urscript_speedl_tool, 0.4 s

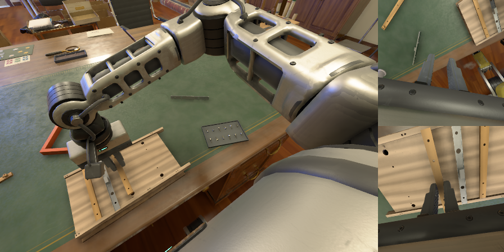R -191 384 191, 0 100 0, -82 0 -57, 12. L -404 203 72, 1 100 0, 98 -1 -19, 25. Base. Head -34 50. Camera 458, 0 77 64, 100 0 0

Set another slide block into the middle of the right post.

speedl(in_tool([0.000, 0.000, 0.020, 0.00, 0.00, 0.00]), a=5) # right
rq_move(255) # right
speedl(in_tool([0.000, 0.000, 0.000, 0.00, 0.00, 0.00]), a=5) # left
rq_move(198) # left
set_base([0.000, 0.000, 0.000])
set_head([0.00, 0.00])
